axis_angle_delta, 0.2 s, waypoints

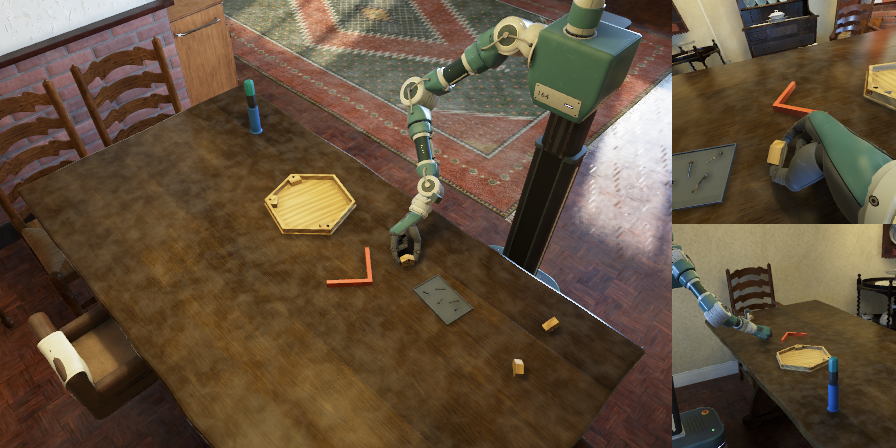R 530 -102 781, 39 58 -72, 84 -54 2, 22, tips 15 21 124, 15 71 125, 6 44 63, -10 42 56, -21 41 51. Base. Camera 1363 521 2011, -46 -51 -72, -73 68 -2

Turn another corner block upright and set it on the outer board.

position: 0.0 -0.1 0.6; rotation: -0.92 0.15 0.38 13.4; gripper: 0.6; thumb: 0.1 1.1 -0.2; index: 0.1 -1.1 -0.2; middle: 0.0 0.0 0.0; ring: -0.1 0.1 0.0; little: 0.0 0.0 -0.1
base: 0.0 0.0 0.0
